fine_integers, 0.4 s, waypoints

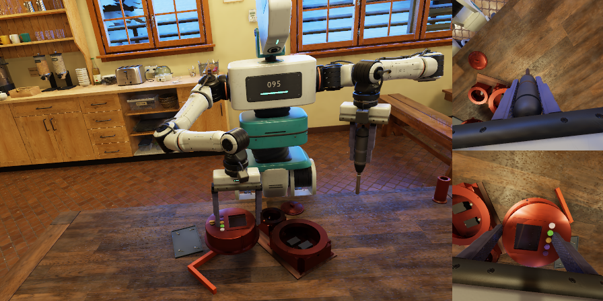R 509 -162 160, 1 -5 -100, 7 -100 5, 109. L 401 230 288, 0 0 -100, 51 86 0, 36. Base. Camera 1256 -121 718, -91 -7 -40, -3 99 -10
50945,-16166,15959,30848,1138,84,10870,40092,23000,28823,8280,30277,-22,3558,0,0,0

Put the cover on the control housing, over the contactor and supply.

50995,-8452,17344,30335,-5557,-167,9869,40042,23012,28951,8280,30265,-46,2,-11,0,0
